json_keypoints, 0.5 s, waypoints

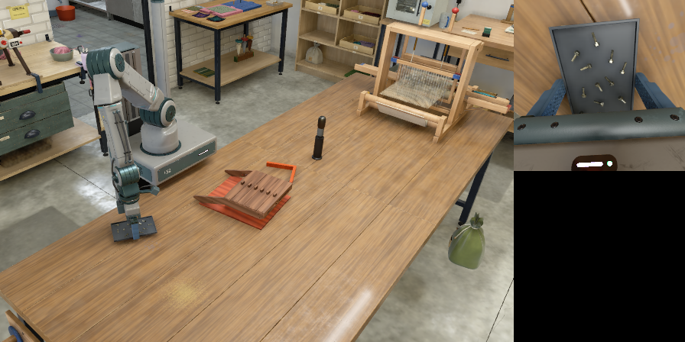R 266 -314 781, 0 0 -100, 87 -49 0, 96. Base. Camera 1355 -1029 1863, -51 66 -55, 77 63 4
{"arm": {"points": [265.9, -313.6, 901.4, 215.2, -285.8, 781.4, 316.4, -341.9, 781.4]}, "base": [0.0, 0.0, 0.000]}

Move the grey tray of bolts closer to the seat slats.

{"arm": {"points": [266.7, -313.3, 892.4, 220.4, -287.9, 772.4, 312.8, -339.2, 772.5]}}
